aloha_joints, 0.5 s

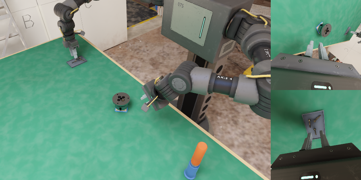R joints 91 59 -110 73 -71 7 100, 519 -551 58, 1 2 -100, -9 100 2, 27. L joints 95 41 -100 114 -49 11 -14, 487 115 178, 0 -57 -82, 0 -82 57, 18. Torso joints 696. Base. Camera 885 548 827, -44 -56 -71, -78 62 0
[1.663, 0.710, -1.744, 1.987, -0.850, 0.187, -0.237, 0.17, 1.585, 1.023, -1.922, 1.272, -1.239, 0.124, 1.748, 0.25, 0.696, 0.000, 0.000, 0.000]

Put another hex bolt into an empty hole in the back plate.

[1.663, 0.710, -1.744, 1.987, -0.850, 0.187, -0.238, 0.17, 1.562, 1.011, -1.919, 1.248, -1.227, 0.106, 1.794, 0.20, 0.696, 0.000, 0.000, 0.000]
